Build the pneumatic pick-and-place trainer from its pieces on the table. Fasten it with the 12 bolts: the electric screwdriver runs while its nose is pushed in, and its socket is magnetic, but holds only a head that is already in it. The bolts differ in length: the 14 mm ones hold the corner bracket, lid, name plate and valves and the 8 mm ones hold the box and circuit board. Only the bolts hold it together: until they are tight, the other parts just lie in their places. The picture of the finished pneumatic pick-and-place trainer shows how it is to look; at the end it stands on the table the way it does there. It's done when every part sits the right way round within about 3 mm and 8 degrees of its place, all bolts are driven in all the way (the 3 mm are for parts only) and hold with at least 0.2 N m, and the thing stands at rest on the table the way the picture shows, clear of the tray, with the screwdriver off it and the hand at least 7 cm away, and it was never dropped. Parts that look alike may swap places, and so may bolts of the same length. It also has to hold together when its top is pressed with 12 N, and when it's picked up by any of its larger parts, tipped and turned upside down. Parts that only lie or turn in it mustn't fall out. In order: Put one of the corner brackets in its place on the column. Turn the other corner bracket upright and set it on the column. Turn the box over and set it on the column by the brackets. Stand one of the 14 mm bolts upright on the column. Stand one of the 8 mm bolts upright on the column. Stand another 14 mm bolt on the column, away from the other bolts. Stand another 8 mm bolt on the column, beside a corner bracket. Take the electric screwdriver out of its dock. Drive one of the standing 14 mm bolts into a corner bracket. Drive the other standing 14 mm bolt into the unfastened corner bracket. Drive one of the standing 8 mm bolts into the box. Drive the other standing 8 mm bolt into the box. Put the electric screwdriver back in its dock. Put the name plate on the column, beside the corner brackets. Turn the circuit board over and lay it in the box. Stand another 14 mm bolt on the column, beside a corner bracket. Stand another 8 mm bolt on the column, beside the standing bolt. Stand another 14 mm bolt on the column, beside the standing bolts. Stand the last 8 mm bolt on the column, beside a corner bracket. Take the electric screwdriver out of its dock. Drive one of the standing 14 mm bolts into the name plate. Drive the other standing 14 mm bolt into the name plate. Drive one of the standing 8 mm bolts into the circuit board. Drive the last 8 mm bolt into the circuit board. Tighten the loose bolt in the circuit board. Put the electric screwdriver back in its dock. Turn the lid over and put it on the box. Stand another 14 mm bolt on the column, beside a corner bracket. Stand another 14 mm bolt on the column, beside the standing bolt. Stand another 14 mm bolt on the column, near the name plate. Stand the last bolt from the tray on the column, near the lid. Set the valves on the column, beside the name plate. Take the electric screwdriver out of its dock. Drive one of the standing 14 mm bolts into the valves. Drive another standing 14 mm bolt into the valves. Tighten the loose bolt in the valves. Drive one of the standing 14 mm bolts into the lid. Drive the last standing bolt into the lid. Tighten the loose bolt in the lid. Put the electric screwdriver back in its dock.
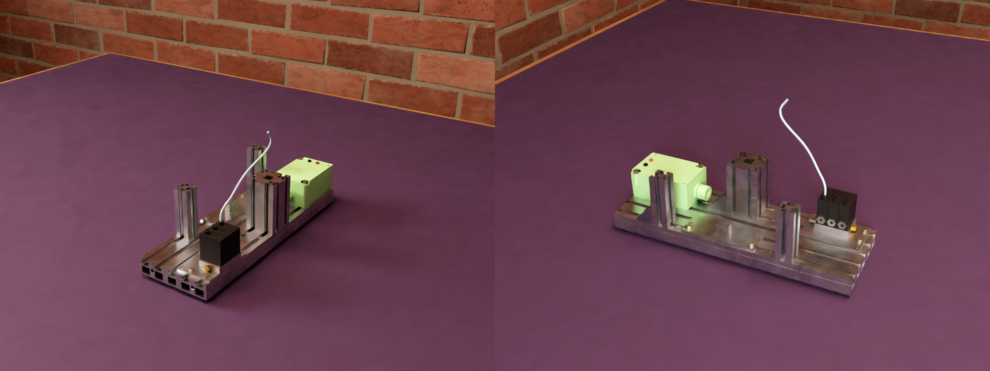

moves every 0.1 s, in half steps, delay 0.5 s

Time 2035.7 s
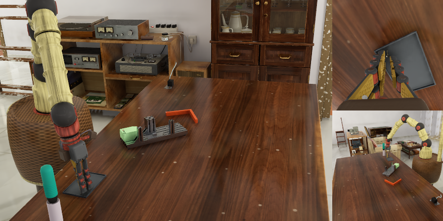C523 R420697547510599501430506571010e385553616

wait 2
R499498502
R499502502
R498506503
R498508503
R499504502
R499502502
R499496502
hold
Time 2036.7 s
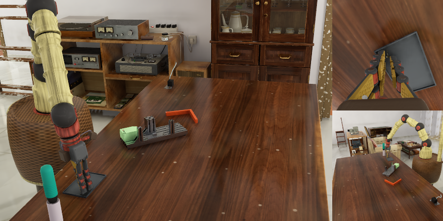C523 R420698547510599501430506571010e385554615

hold
hold
hold
hold
hold
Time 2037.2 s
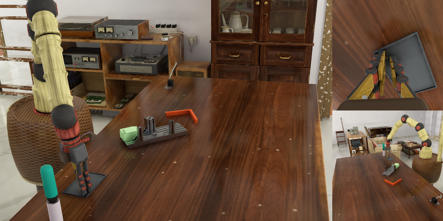C523 R420698547510599501430506571010e386554615

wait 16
R499496502500500500497
hold
hold
hold
hold
hold
R499496502500500500497
hold
hold
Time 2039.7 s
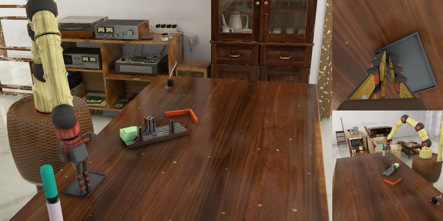C523 R420698547510600501430506571007e386554615

hold
hold
hold
hold
